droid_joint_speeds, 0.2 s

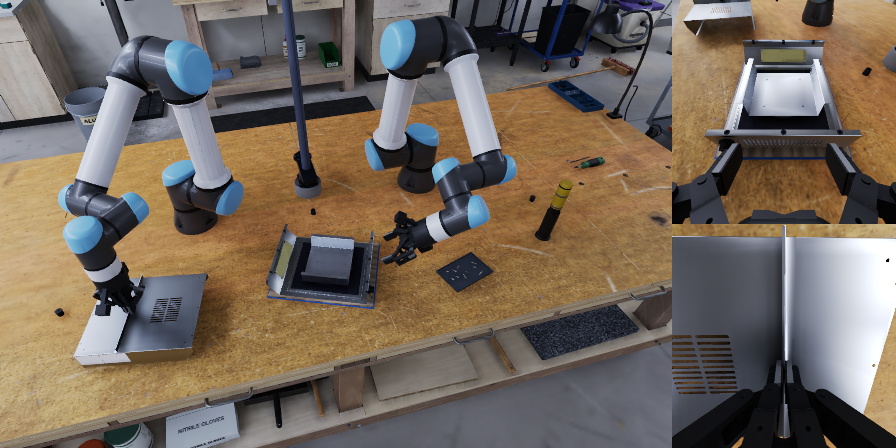R joints -39 2 128 131 90 -28, 467 -579 93, 0 0 -100, -18 -98 1, 2. L joints -4 13 118 102 45 51, 472 146 120, -30 -73 -62, -92 38 1, 85. Camera 1235 -184 999, -71 17 -69, 25 97 -2

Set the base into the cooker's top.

[0.09, -0.25, -0.08, -0.32, -0.02, -0.17, 1.00, 0.00, 0.00, 0.00, 0.00, 0.00, 0.00, 0.00]
